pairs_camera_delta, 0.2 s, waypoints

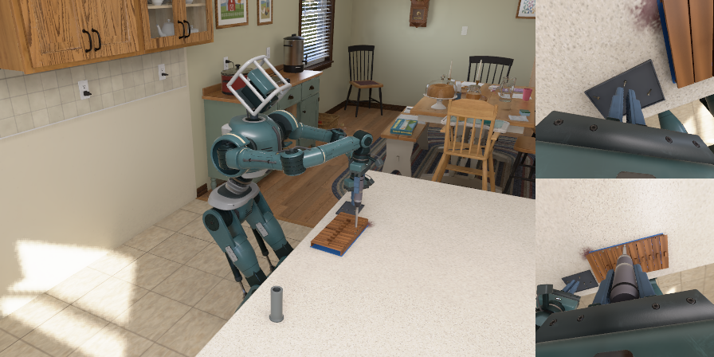R 366 41 1822, 1 92 39, -54 33 -77, 33. L 412 113 2137, 0 92 38, -93 15 -35, 7. Base. Camera 985, 0 -92 -39

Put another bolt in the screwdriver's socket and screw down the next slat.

R: position x=+0 y=-1 z=+0 grip=-32 | L: position x=+0 y=+5 z=+3 rotation rx=+0.3 ry=+0.0 rz=+0.1 grip=+1 | base forward=+0 left=+0 turn_left=+0.0
